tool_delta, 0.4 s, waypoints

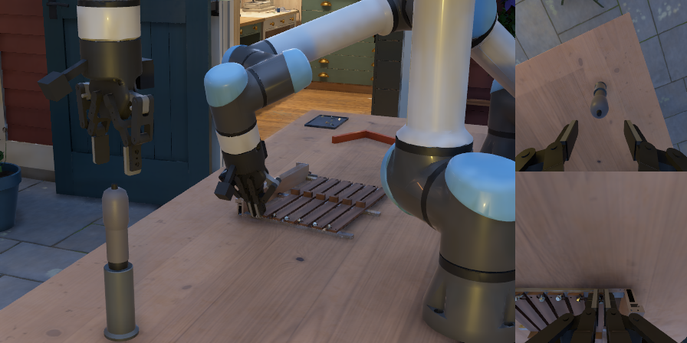R 3 478 1330, 20 92 33, -87 1 50, 6. L -180 257 904, 0 100 0, -71 0 70, 63. Camera 513, 0 29 96, 100 -1 0

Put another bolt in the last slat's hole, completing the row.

R500500501500499500511 L500500500
